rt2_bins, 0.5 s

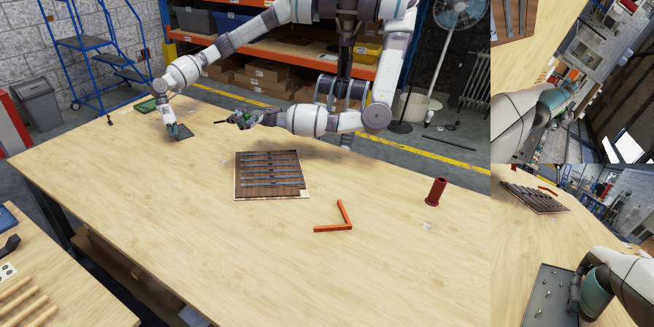R 568 -659 4, -4 6 -100, 73 69 2, 0, tips 24 49 134, 28 66 136, 9 55 93. L 635 -256 297, 43 -38 82, -89 -3 45, 0, tips 85 -117 98, 31 -55 96, 7 -49 87. Base. Camera 1591 313 844, -70 -39 -60, -47 88 -3

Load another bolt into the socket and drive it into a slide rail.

0 127 128 126 128 128 128 255 128 128 128 129 127 127 129 128 123 128 128 128 128 128 128 255 128 128 128 128 128 128 128 128 128 128 128 128
